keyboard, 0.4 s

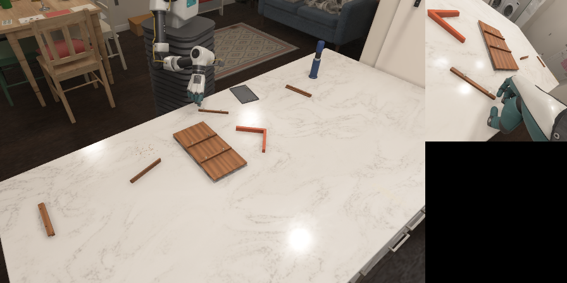R -66 804 1162, -1 100 0, -15 0 -99, 13, tips 17 27 107, 17 67 107, 6 43 74, -10 40 66, -21 39 60. Base. Camera 832, -1 67 74, 100 1 0

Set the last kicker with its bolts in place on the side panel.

> d24 f3 s17 k2 e1 x6 thumb 0 3 -1 index 0 -3 -1 middle 0 0 -3 ring 0 0 -3 little 1 0 -3
